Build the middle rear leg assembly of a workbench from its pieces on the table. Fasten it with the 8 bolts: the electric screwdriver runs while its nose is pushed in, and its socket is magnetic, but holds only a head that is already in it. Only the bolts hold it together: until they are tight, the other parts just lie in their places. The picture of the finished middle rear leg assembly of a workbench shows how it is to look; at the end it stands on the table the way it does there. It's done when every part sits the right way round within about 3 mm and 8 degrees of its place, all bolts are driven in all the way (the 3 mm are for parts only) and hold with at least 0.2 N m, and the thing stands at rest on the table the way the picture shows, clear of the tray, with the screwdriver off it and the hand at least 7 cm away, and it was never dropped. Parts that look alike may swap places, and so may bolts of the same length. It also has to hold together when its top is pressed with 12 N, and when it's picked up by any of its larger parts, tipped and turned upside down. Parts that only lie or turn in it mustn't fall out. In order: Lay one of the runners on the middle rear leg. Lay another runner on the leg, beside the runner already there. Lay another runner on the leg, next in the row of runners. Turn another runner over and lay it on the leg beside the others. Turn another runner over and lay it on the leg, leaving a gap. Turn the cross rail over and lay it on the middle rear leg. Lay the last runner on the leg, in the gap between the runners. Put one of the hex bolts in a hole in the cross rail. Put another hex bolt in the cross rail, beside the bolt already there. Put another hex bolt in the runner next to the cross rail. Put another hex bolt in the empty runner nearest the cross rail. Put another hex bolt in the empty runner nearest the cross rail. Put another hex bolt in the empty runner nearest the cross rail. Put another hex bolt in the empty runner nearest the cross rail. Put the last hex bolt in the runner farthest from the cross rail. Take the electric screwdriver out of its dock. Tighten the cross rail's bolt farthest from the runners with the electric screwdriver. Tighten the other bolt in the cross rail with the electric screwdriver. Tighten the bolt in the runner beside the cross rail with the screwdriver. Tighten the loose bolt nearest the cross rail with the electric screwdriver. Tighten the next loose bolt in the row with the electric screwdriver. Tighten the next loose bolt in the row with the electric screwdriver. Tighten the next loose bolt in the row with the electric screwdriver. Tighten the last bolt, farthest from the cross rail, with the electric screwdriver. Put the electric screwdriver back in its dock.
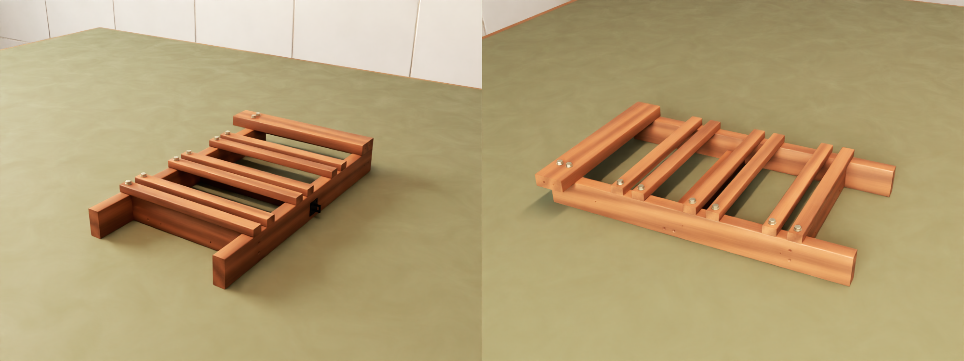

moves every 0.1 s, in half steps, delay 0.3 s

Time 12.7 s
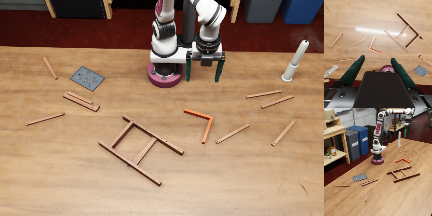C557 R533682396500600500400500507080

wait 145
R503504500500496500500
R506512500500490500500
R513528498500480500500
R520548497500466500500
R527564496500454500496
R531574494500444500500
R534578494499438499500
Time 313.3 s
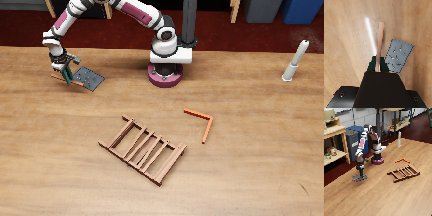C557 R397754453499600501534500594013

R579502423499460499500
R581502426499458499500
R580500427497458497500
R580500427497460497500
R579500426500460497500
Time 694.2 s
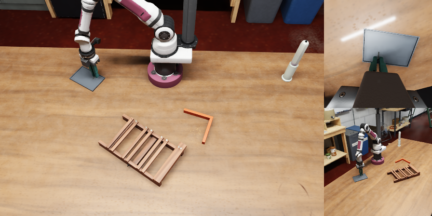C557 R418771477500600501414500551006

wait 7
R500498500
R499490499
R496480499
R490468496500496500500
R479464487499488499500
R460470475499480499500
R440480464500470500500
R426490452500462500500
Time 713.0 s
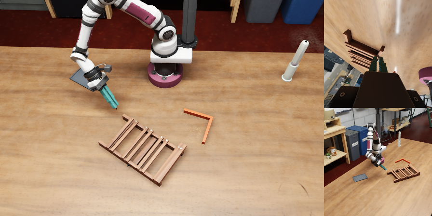C557 R451751417548577458542522588006

R511516494504506493500
R504514499
R500510500
hold
hold
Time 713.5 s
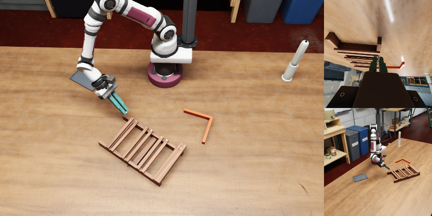C557 R460754412554574460559500581006

hold
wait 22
R504500499
R506500497
R510500493499500501500
R515502490496500501500
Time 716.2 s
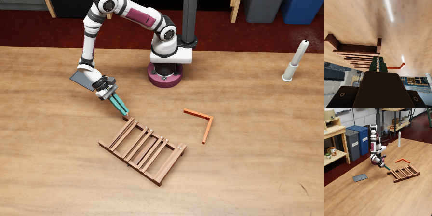C557 R460756412554574460559500581006

R517502489496500501500
R514504491497500503500
R510502493
R506502494
hold
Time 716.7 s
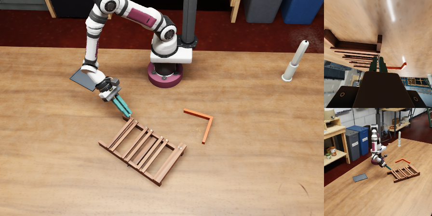C557 R463756410554574459559502581006

R501500499499500499500
hold
R500500500
hold
hold
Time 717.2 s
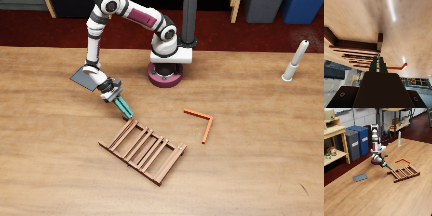C557 R465756409553573458559504581006

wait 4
R500502500
R500504500
R499504501
R499504501
R499504501
R500504500
R500504500
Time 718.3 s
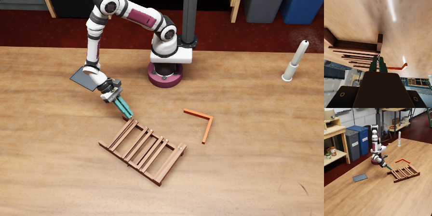C557 R465757409553573458559504581006

R500506500
R499506501
hold
hold
hold
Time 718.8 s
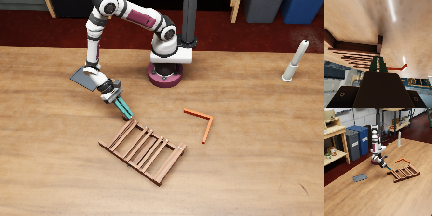C557 R465758409553573458559504581006

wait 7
R500502500
hold
R501502499
R501504499
R501506499
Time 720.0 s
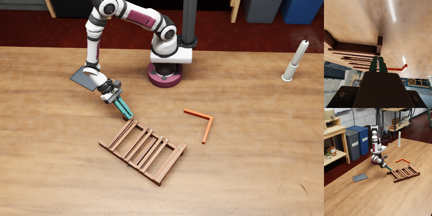C557 R464759409553573458559504581006

R501504499
R501504499
R501504499
hold
hold
